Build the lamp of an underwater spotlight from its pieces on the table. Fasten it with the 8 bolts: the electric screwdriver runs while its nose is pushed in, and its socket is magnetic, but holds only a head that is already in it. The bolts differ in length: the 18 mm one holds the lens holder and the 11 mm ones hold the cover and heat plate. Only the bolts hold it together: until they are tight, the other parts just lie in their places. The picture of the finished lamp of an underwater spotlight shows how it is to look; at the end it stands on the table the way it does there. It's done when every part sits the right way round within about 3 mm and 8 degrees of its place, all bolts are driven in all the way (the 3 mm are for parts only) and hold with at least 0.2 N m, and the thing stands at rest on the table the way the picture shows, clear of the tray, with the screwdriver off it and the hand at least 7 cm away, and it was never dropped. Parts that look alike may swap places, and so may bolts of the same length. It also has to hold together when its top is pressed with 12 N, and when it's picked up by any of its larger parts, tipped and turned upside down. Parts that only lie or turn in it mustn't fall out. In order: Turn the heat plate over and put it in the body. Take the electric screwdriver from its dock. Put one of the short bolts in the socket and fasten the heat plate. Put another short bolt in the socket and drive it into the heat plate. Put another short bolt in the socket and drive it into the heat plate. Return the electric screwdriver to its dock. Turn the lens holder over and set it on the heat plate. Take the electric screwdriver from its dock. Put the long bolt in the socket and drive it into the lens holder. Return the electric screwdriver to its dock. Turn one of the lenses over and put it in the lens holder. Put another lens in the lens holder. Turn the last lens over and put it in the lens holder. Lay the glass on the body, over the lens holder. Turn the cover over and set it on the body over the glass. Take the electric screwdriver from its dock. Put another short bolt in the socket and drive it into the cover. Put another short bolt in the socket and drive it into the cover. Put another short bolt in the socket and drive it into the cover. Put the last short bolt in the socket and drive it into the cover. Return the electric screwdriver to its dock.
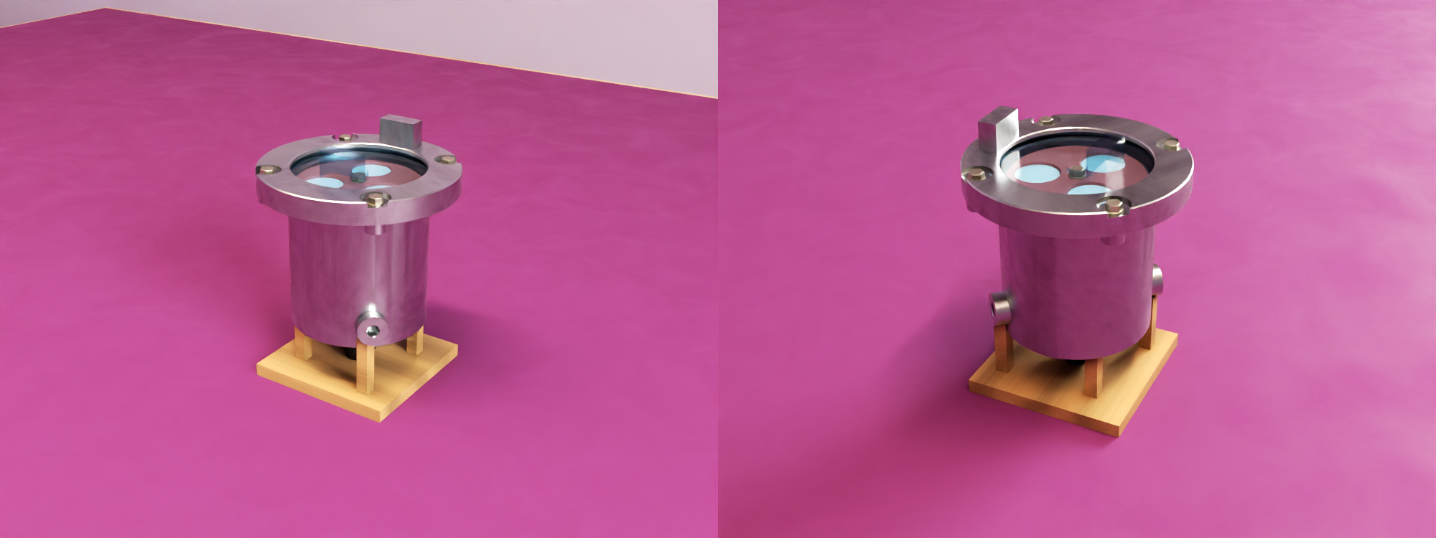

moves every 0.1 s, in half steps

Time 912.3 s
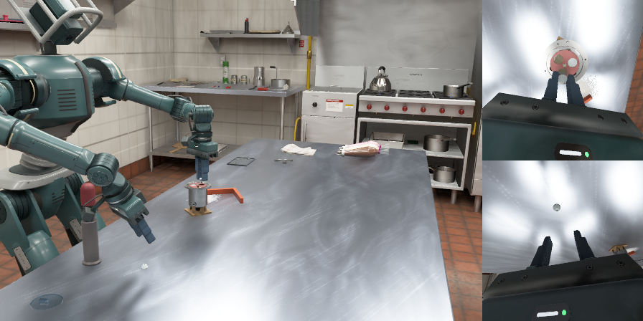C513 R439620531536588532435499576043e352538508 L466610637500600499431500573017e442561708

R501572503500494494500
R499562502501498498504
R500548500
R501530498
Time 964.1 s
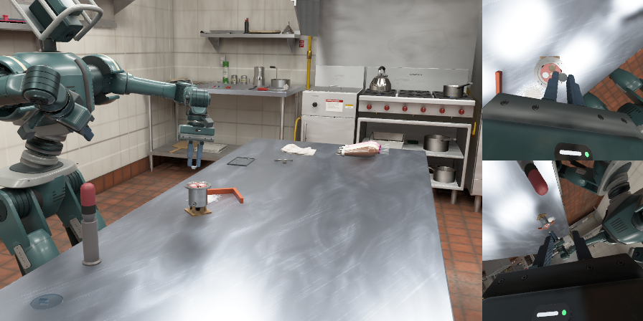C513 R403552525505560580414463534038e331532505 L461598628495599487404492475017e445546711

R469516399468524532497 L525558514538512485500
R472524403468526532500 L512556507518506492500
R477536413467528530500 L502548505
R484550427467530528500 L499532502500500500500
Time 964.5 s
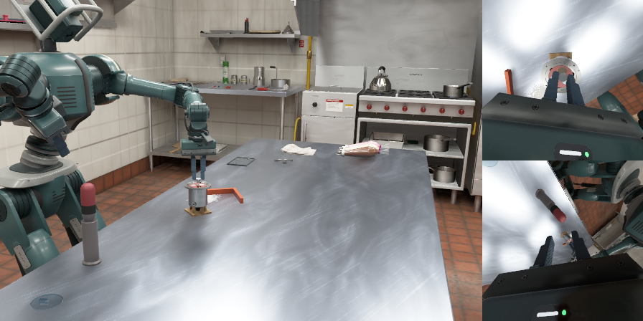C513 R398558505504577563432456558035e331531505 L464609629500600500402500478017e446548703

R488568437468532526500 L500516500
R490582451469532524500
R490596461467534523500
R493602469466536521503
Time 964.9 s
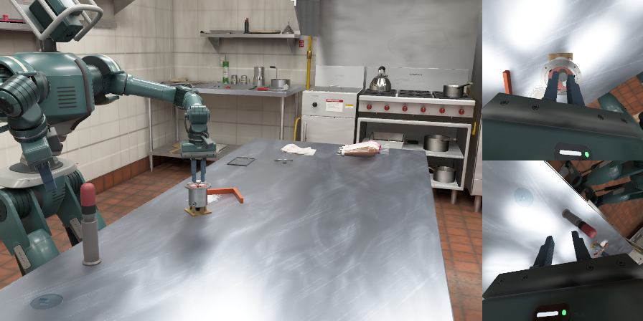C513 R395576495502590543457462582035e328532506 L464610629500600500403500478017e446548703

R495602470467536517500
R496602468468536515504
R494606467467538513500
R491606468468538511500
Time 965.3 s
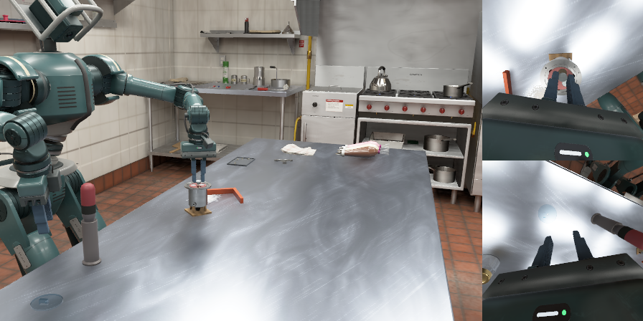C513 R394597489501598520484480597039e325535506 L464610629500600500403499478017e446548703

R490604470469538507500
R493602474470536505500
R495590481477526504500
R498578488485516500500
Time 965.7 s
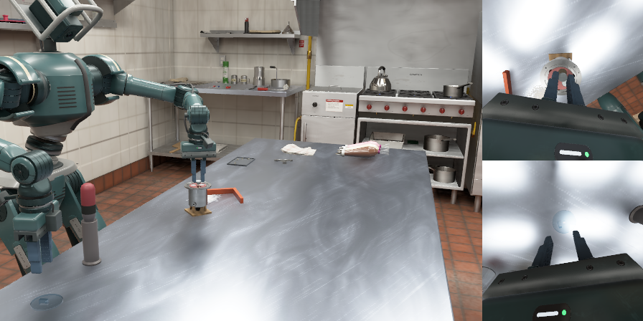C513 R392618484499600502507498600039e325538506 L464610629500600500403499478017e446549703

R499570493e518508499
R499564497498502499500
R501546496
R500530500
